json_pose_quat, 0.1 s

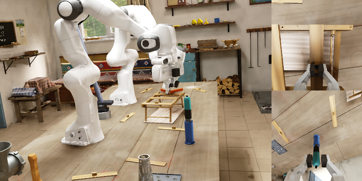R 495 -350 270, 0 0 -100, 49 87 0, 19. L 409 108 133, -34 5 -94, 15 99 0, 7. Camera 720 -1784 579, -26 94 -22, 97 24 -9
{"right": {"position": [0.495, -0.350, 0.270], "rotation": [0.002, -0.255, -0.967, 0.002], "gripper": 0.019}, "left": {"position": [0.409, 0.108, 0.133], "rotation": [0.173, -0.074, -0.982, -0.014], "gripper": 0.007}}

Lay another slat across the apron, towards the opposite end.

{"right": {"position": [0.495, -0.350, 0.269], "rotation": [0.002, -0.259, -0.966, 0.002], "gripper": 0.036}, "left": {"position": [0.409, 0.107, 0.131], "gripper": 0.000}}
